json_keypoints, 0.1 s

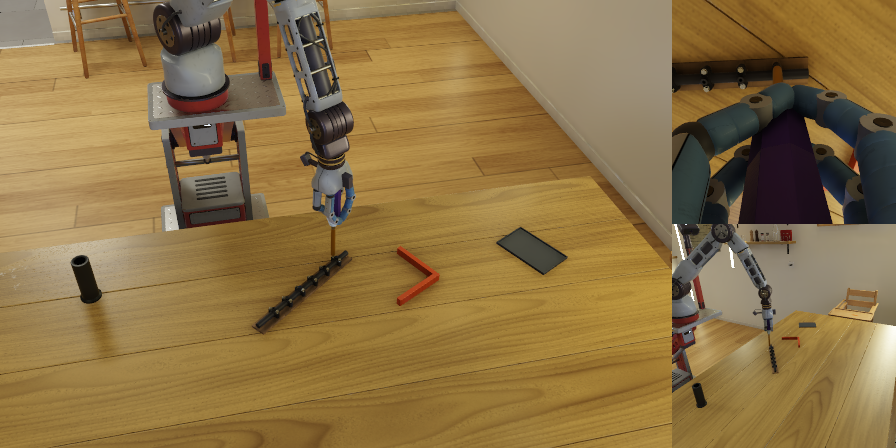R 651 270 155, -1 5 -100, -60 80 5, 0, tips 21 0 143, 18 9 146, -18 4 143, -18 -6 145. Base. Camera 1806 4 1125, -74 17 -64, 22 98 1
{"arm": {"points": [652.7, 264.0, 274.3, 657.2, 262.0, 154.0, 645.2, 277.9, 155.0], "thumb": [21.2, -0.1, 142.6], "index": [18.4, 8.9, 145.8], "middle": [-18.4, 4.2, 143.2], "ring": [-18.4, -5.6, 145.1]}, "base": [0.0, 0.0, 0.000]}

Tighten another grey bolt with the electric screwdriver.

{"arm": {"points": [652.8, 264.0, 273.4, 657.2, 262.0, 153.0, 645.2, 277.9, 154.0], "thumb": [17.1, 18.2, 129.9], "index": [18.4, -27.4, 121.7], "middle": [-18.4, -24.0, 123.6], "ring": [-18.4, 27.8, 121.9]}}
